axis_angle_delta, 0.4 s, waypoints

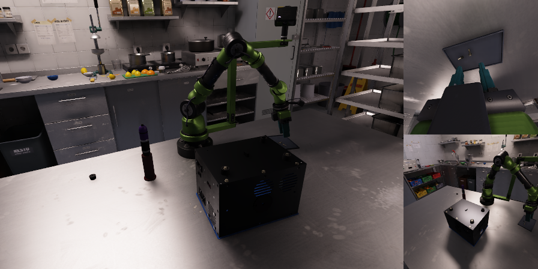R 152 404 61, 11 21 -97, -92 40 -2, 38. Camera 886 -369 524, -83 38 -42, 43 90 -3

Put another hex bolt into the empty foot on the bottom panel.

position: -0.4 0.3 -0.6; rotation: 0.42 0.30 0.85 1.8
